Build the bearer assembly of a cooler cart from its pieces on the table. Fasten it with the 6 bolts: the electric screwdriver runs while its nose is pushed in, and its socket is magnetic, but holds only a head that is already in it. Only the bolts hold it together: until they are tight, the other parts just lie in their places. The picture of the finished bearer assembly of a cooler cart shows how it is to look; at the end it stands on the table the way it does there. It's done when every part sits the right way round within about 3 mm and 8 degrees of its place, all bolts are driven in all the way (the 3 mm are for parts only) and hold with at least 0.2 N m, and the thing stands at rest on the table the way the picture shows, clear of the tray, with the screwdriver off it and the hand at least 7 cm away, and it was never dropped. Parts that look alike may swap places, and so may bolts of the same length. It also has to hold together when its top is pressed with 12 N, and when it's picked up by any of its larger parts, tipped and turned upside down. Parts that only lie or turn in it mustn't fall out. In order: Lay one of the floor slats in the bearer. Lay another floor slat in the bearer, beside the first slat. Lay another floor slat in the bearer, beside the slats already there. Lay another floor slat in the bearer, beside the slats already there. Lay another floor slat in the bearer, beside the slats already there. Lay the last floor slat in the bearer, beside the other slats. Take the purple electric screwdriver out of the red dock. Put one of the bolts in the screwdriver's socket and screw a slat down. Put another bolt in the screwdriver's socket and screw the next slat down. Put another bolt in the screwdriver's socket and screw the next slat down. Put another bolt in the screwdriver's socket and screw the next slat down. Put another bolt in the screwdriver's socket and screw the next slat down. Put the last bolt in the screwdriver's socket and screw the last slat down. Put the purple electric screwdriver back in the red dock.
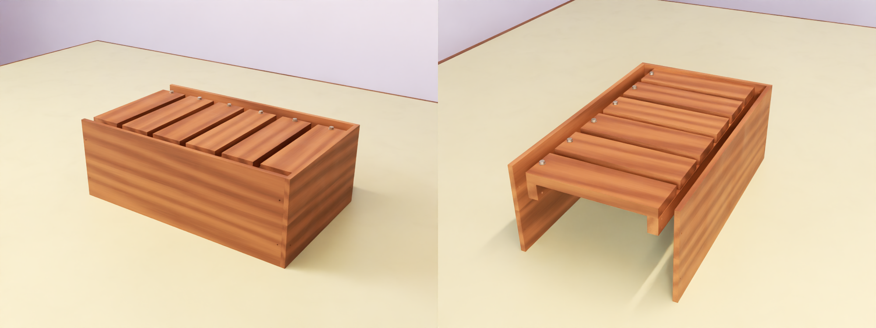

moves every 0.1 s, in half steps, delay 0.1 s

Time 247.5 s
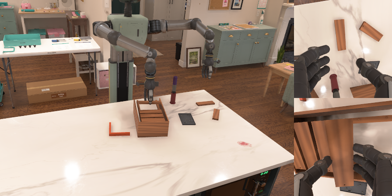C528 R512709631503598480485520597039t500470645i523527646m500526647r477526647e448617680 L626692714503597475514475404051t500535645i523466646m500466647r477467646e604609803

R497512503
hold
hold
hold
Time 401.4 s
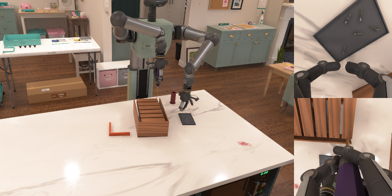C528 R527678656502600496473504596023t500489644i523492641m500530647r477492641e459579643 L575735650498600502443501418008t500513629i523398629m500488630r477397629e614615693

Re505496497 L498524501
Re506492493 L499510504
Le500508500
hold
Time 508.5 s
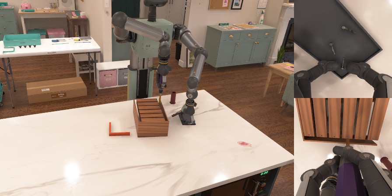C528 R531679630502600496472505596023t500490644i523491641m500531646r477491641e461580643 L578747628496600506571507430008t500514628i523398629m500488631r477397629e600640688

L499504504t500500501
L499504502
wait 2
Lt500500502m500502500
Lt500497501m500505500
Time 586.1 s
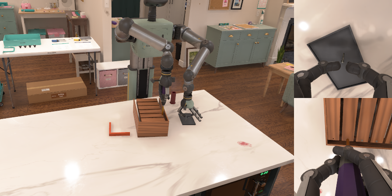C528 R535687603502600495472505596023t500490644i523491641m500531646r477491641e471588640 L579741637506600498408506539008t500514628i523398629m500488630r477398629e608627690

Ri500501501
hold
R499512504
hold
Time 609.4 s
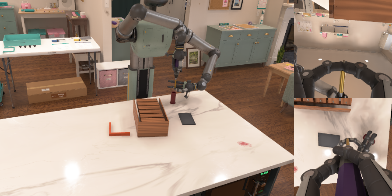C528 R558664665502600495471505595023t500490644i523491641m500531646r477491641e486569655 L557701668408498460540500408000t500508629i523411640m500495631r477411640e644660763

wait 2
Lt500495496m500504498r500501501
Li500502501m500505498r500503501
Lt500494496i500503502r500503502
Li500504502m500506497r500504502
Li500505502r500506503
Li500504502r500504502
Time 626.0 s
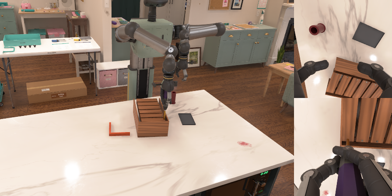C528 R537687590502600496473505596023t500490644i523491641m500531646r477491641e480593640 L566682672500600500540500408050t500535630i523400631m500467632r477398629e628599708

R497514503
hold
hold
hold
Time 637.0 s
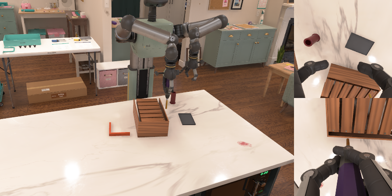C528 R540675608502600495473505596023t500490644i523491641m500531646r477491641e473584642 L586679668500600500540500408050t500535630i523400631m500467632r477398629e633586721

R518492593 L550490494
R518494593 L530494498
R517496595 L513496500
R519498598i500501501
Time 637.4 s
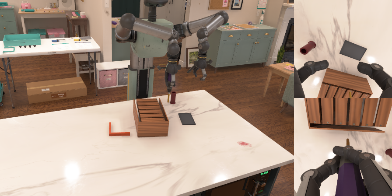C528 R545674629502600495473505596023t500490644i523491641m500531646r477491641e473582643 L598677667500600500540500408050t500535630i523400631m500467632r477398629e635583727

R516502601e527496508 L498498501
R514506600
R513510588i500499500
R512514571
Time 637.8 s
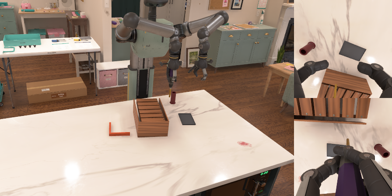C528 R549676652502600495473505596023t500490644i523492641m500531646r477491641e479581645 L599677667500600500540500408050t500535630i523400631m500467632r477398629e635582727

R508512548
R505508531
R502502515
hold
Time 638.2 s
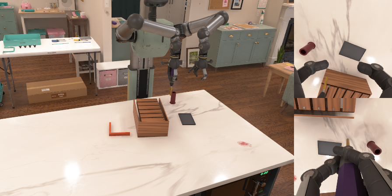C528 R552679661502600495473505596023t500490644i523491641m500531646r477491641e483582645 L599677667500600500540500408050t500535630i523400631m500467632r477398629e635582727

hold
hold
hold
B496503500
B486511500
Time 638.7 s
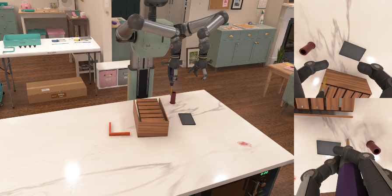C528 R552679661502600495473505596023t500490644i523491641m500531646r477491641e483583646 L599677666500600500540500408050t500535630i523400631m500467632r477398629e635582727

B474521500
B465529500
B459534500
B456535500
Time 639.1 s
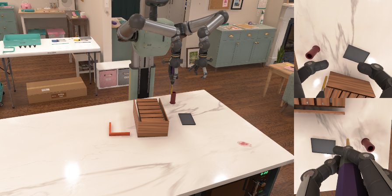C528 R555679672502600496473504596023t500490644i523491641m500531646r477491641e487582658 L601677678501600500540500408050t500535630i523400631m500467632r477398629e639582740

B458533500
B466528500
B475521500
Ri500499499 B488510500
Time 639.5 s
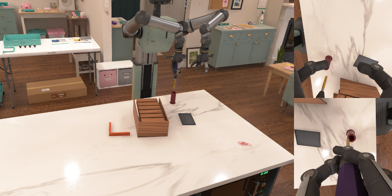C528 R562678696502600495473505596023t500490644i523491641m500531646r477491641e493583679 L609677701500600500540500408050t500535630i523400631m500467632r477398629e645583761

hold
hold
hold
Ri500501500
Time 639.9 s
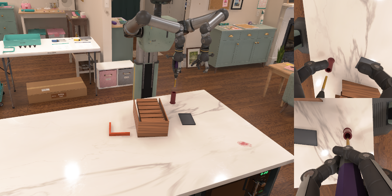C528 R563679698502600496473505596023t500490644i523491641m500531646r477491641e494583683 L609678703500600500540500408050t500535630i523400631m500467632r477398629e645583764

hold
hold
hold
hold
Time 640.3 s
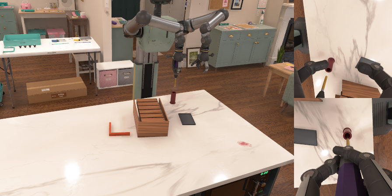C528 R563679700502600495473505596023t500490644i523491641m500531646r477491641e494582683 L610677705500600500540500408050t500535630i523400631m500467632r477398629e646582765

hold
hold
hold
Rr500500499
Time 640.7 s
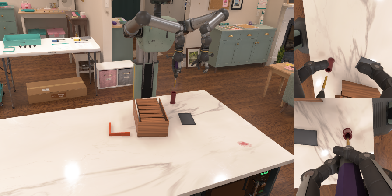C528 R563679699502600496473505596023t500490644i523491641m500531646r477491641e494583683 L610677704500600500540500408050t500535630i523400631m500467632r477398629e646583765

hold
hold
Rr500501501
hold
hold
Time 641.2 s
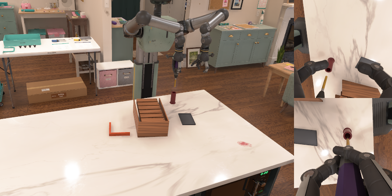C528 R563679699502600496473505596023t500490644i523491641m500531646r477491640e494582683 L610677704500600500540500408050t500535630i523400631m500467632r477398629e646582765

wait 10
R497500503
R497504503
R495512503
R495520503
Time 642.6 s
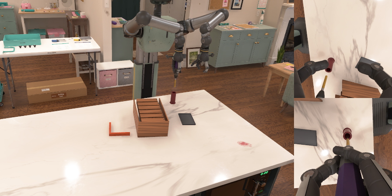C528 R563680699502600495473505596023t500490644i523491641m500531646r477491641e494583683 L610677704500600500540500408050t500535630i523400631m500467632r477398629e646582765

R495522503
R497518503
R497510503
hold
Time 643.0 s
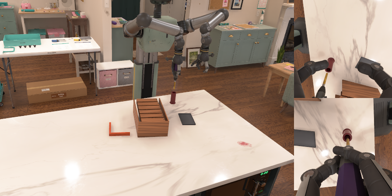C528 R562685699502600496473505596023t500490644i523491641m500531646r477491641e495586682 L610677704500600500540500408050t500535630i523400631m500467632r477398629e646582765

Ri500500501
hold
hold
hold
Ri500500499
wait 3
R498498501
Ri500501501
hold
hold
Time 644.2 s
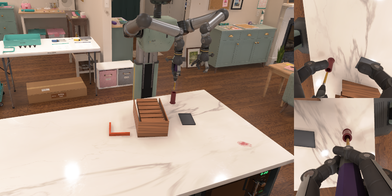C528 R562685699502600496473505596023t500490644i523491641m500531646r477491641e495586682 L610677704500600500540500408050t500535630i523400631m500467632r477398629e646582765

Ri500499500
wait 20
R498498501
R498502501i500499499
R498510501
R498522501
R498534501t500524487
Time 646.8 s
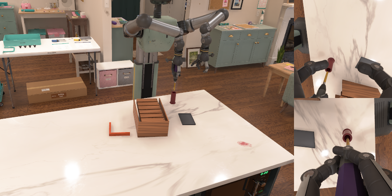C528 R562687699502600495473505596023t500490644i523491641m500531646r477491641e496587681 L610677704500600500540500408050t500535630i523400631m500467632r477398629e646582765

R498544501i500501500
R496550501
R496558499498500499500
R498558501t500524486e518534497
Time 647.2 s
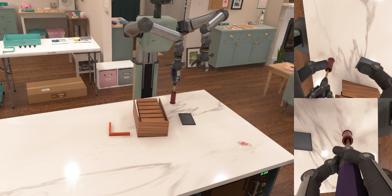C528 R562697699502600496473505596023t500490644i523491641m500531646r477491641e498594680 L610677704500600500540500408050t500535630i523400631m500467632r477398629e646582765

R497552503
R497542503
R497530503
R498518501
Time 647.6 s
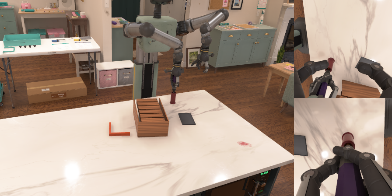C528 R562710699502600495473505596023t500490644i523491641m500531646r477491641e502602679 L610677704500600500540500408050t500535630i523400631m500467632r477398629e646583765

R498510501
R498506501
R498504501
hold
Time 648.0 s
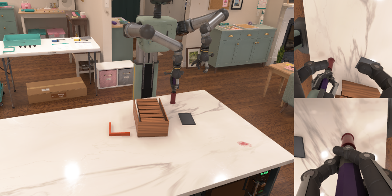C528 R562713699502600495473505596023t500490644i523491641m500531646r477491641e502604679 L610677704500600500540500408050t500535630i523400631m500467632r477398629e646583765

hold
R497502503t500513494m500480495
Rt500501500m500499500
Rt500499500m500501500
Ri500501500r500501500
Rt500499499i500502500r500502500
Ri500503500m500501500r500503500
Rt500495500i500508502m500504500r500508502
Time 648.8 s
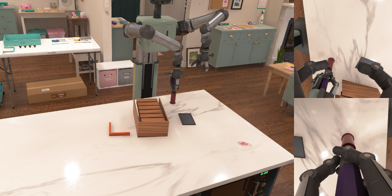C528 R562713699502600495473506596029t500487644i523492640m500533646r477492640e502604679 L610677704500600500540500408050t500535630i523400631m500467632r477398629e646583765

Rt500489500i500517504m500509500r500517504
R498500501t500486500i500532505m500513500r500532505
Rt500487500i500540503m500516499r500539503
Rt500488500i500529502m500518498r500529502
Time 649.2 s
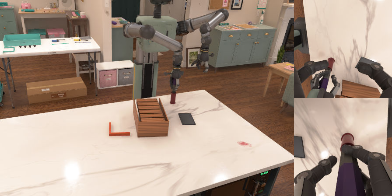C528 R562713699502600495473505596048t500477644i523513644m500543647r477513645e502604679 L610677704500600500540500408050t500535630i523400631m500467632r477398629e646583765

Rt500488500i500516501m500519498r500516501
Rt500488500i500508501m500518498r500508501
Ri500504501m500513499
hold
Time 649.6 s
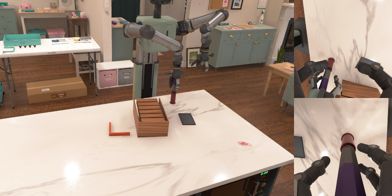C528 R562713699502600495473505596083t500464645i523536646m500565645r477536646e502604679 L610677704500600500540500408050t500535630i523400631m500467632r477398629e646583765

Rm500501500
Rm500497501
Rm500495501
Rm500493501
Rm500493501
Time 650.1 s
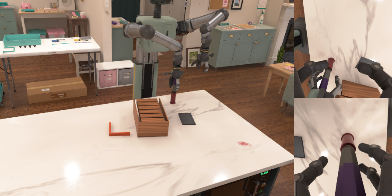C528 R562713699502600495473505596088t500461644i523538646m500567645r477537646e502604679 L610677704500600500540500408050t500535630i523400631m500467632r477398629e646583765

Rm500494501
Rm500495501
Rm500496501
Rm500497501
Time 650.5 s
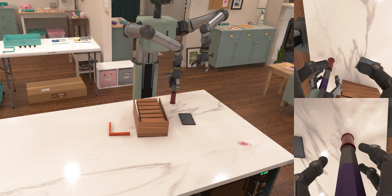C528 R562713699502600495473505596080t500461644i523538646m500559646r477537646e502604679 L610677704500600500540500408050t500535630i523400631m500467632r477398629e646583765

hold
hold
hold
hold
Rm500501500
hold
hold
hold
Rm500501499
hold
Rm500501499
hold
Rm500501500
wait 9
Rm500499500
Rm500499501
hold
hold
hold
hold
hold
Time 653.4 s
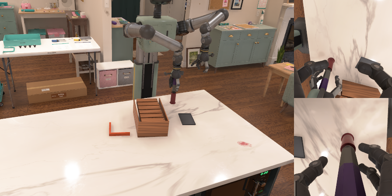C528 R562713699502600495473505596079t500461644i523538646m500557647r477537646e502604679 L610677704500600500540500408050t500535630i523400631m500467632r477398629e646583765

hold
hold
hold
Rm500500499
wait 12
Rm500501500
R498494501
R498486501m500501500
R498470501
R498452501m500499500
